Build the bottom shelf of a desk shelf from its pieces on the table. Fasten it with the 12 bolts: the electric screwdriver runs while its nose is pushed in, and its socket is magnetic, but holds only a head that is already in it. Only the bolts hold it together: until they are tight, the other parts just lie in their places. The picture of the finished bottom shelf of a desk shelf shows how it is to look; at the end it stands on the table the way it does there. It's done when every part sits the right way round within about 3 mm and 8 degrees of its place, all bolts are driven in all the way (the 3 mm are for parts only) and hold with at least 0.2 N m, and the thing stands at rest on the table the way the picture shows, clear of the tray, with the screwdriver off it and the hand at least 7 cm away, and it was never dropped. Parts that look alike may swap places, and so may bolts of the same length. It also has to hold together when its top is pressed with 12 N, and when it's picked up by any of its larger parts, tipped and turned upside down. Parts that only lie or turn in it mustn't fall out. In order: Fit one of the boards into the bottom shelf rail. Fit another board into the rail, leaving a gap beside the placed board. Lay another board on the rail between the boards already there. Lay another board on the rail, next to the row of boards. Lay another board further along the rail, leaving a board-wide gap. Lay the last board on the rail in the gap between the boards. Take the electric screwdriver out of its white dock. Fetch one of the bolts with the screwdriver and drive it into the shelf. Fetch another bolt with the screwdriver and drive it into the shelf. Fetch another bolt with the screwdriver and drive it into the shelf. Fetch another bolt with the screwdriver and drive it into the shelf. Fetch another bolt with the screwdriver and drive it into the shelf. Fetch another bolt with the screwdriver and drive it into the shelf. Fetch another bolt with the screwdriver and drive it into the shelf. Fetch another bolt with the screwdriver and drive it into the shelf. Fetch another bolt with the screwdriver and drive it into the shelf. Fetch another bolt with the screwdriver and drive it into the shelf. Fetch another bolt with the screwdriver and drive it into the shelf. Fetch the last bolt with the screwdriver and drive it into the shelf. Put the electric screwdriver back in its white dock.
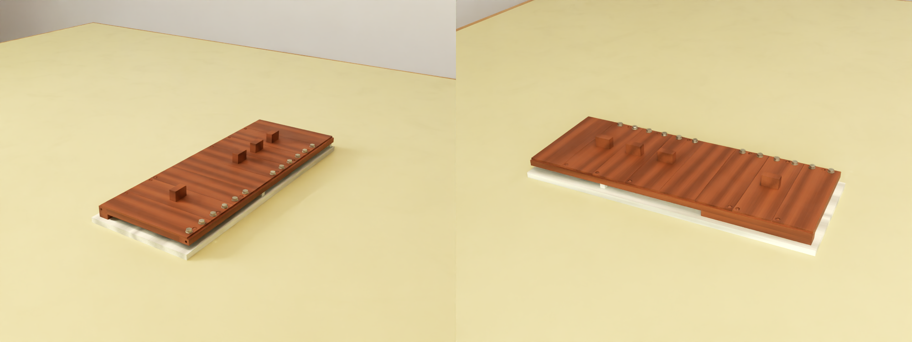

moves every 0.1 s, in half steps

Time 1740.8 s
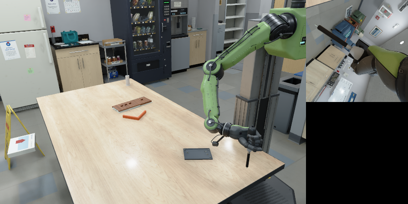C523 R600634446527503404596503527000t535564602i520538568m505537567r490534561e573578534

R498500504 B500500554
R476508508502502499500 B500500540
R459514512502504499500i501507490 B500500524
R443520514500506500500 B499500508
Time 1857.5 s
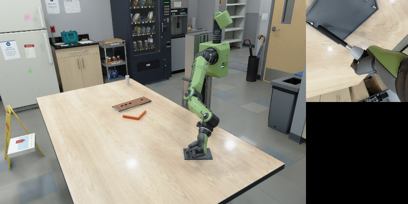C523 R532671488410521462537583457000t535564602i520538568m505537567r491534561e556634585

R501506502
R502504503
R501502504m500509490
R500502503
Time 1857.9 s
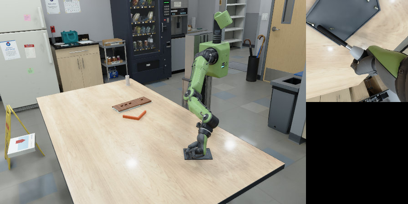C523 R532672489410521462537583458000t535564602i520538568m505537567r490534561e556635585

R500502503500500500500
R500500503
hold
Rr499509492
hold
Rm501509491
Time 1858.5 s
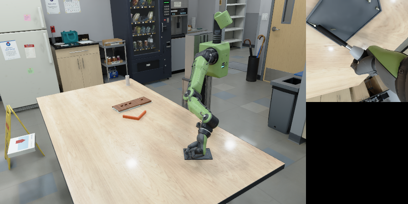C523 R531672489410520462536583458000t535564602i520538568m506537567r491534561e555635586

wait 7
Rm500509490
hold
hold
hold
hold
hold
Rm499509491r500509492
hold
hold
hold
hold
Rm500509491
hold
hold
hold
hold
hold
hold
Rm501509491
hold
hold
hold
hold
hold
Rm500509491r499509492
hold
hold
hold
Rm499509491
hold
hold
hold
hold
hold
Rm500509491
hold
hold
hold
hold
Rm501509491
hold
Rr499510493
hold
hold
hold
hold
Rm500509490
hold
Rr499509492
hold
hold
Rm499509491
hold
hold
hold
hold
hold
R503498500
R506492501498498501500m500509490
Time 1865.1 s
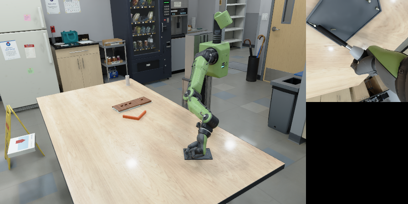C523 R531672489410520462536583458000t535564602i520538568m505537567r490534561e555635586

R505490504
R502490503498498501500
R501496504m501509491
R501498504r500510492
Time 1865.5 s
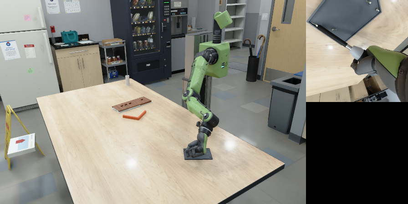C523 R532670490410518461535583457000t535564602i520538568m506537567r490534561e554635587

R500498503500500500500
R500498503
R501498504
hold
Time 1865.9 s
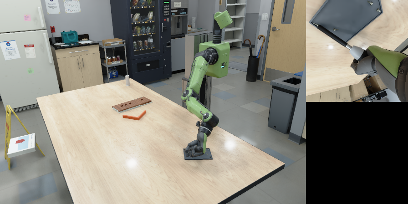C523 R531670491409517461534584457000t535564602i520538568m506537567r491534561e553636587

R500498503
R501498504500502500500m499509491e498500501
R501498504
R503504500
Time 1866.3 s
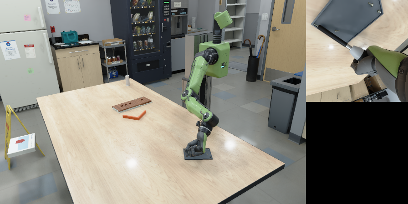C523 R531670492409517462534584457000t535564602i520538568m505537567r491534561e552636588

Rr499510493
R503502500
R503502500
R502504499
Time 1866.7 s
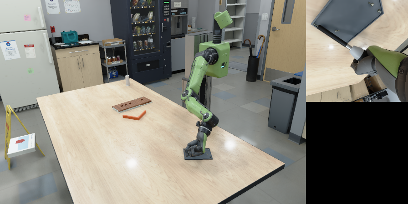C523 R531671492409517462534583456000t535564602i520538568m505537567r491534561e552636588

R500504500
hold
R500502503m500509490r499509492
hold
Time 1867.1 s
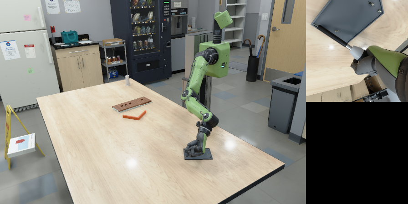C523 R531671492409517463534583456000t535564602i520538568m505537567r491534561e552636588

hold
R500500503
hold
R500498503
Rm501509491
